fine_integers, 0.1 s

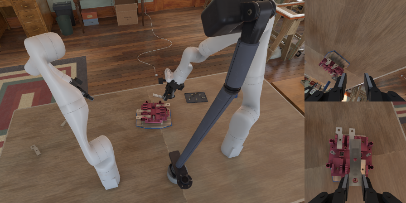R 388 -57 186, 15 37 -92, 98 -20 8, 23. L 475 381 206, -2 -58 -81, 84 44 -33, 34. Camera -408 223 989, 68 -17 -71, -25 -97 -1
38818,-5656,18558,-22382,-18485,-5297,2327,47521,38101,20627,13191,24160,-7883,3396

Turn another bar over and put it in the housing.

38384,-6107,17201,-23358,-18936,-4324,1833,48126,41839,18711,12930,25602,-6540,3396
